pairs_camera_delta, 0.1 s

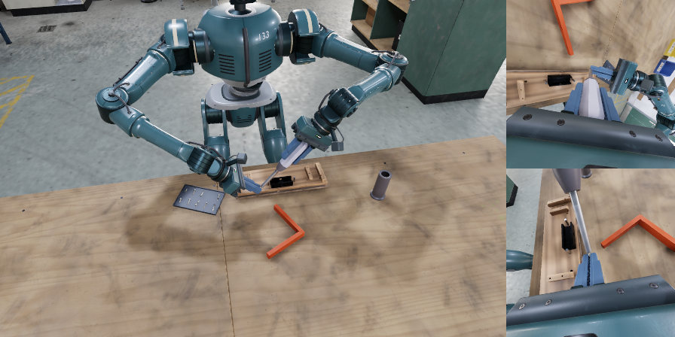R 11 61 996, 73 40 55, 16 69 -71, 2. L 107 -33 923, -58 64 50, -80 -33 -50, 29. Base. Camera 819, -2 -71 -70

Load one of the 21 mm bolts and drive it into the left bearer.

R: position x=+1 y=-1 z=+0 rotation rx=+0.0 ry=+0.1 rz=-0.1 grip=-2 | L: position x=-3 y=+2 z=+2 rotation rx=-0.1 ry=-0.1 rz=+0.0 grip=-29 | base forward=+0 left=+0 turn_left=+0.0
